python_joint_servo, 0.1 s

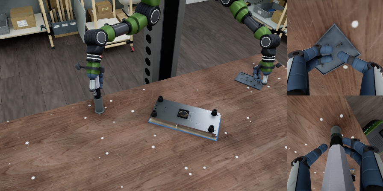R joints 76 8 90 22 -64 145, 240 -693 907, 0 -1 -100, -72 69 0, 33, tips 0 -26 145, 12 24 147, -12 24 147. L joints -9 15 62 13 -52 152, 553 138 786, -17 12 -98, 84 -51 -21, 9, tips 0 13 130, 12 -12 131, -12 -12 131. Torso joints 743. Base. Camera 1071 -1044 1683, -59 44 -68, 59 81 2
right.servo_j([1.322, 0.142, 1.572, 0.385, -1.118, 2.524])
right.gripper.move(0.033)
right.move_thumb(0.000, -0.026, 0.145)
right.move_index(0.012, 0.024, 0.147)
right.move_middle(-0.012, 0.024, 0.147)
left.servo_j([-0.158, 0.257, 1.091, 0.223, -0.902, 2.655])
left.gripper.move(0.009)
left.move_thumb(0.000, 0.013, 0.130)
left.move_index(0.012, -0.012, 0.131)
left.move_middle(-0.012, -0.012, 0.131)
torso.move(0.743)
base.move(0.000, 0.000, 0.000)

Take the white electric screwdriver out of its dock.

right.servo_j([1.322, 0.142, 1.564, 0.385, -1.114, 2.521])
right.gripper.move(0.025)
right.move_thumb(0.000, -0.022, 0.145)
right.move_index(0.012, 0.019, 0.147)
right.move_middle(-0.012, 0.019, 0.147)
left.servo_j([-0.159, 0.257, 1.091, 0.221, -0.903, 2.658])
left.move_thumb(0.000, 0.014, 0.130)
left.move_middle(-0.012, -0.013, 0.131)
